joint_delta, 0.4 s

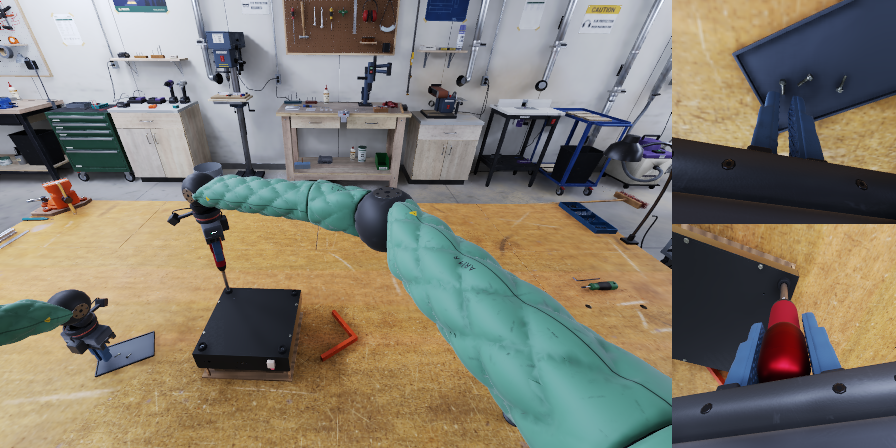R joints 85 -12 -94 54 -92 84 -53, 827 361 1036, -1 0 -100, 87 50 -1, 35. L joints 61 76 -92 89 -98 60 7, 651 686 791, 0 0 -100, -16 -99 0, 11. Torso joints 797. Camera 154 11 1576, 84 0 -54, 1 -100 1

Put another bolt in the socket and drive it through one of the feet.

R497499497498497495500490 L500500500499500500500500
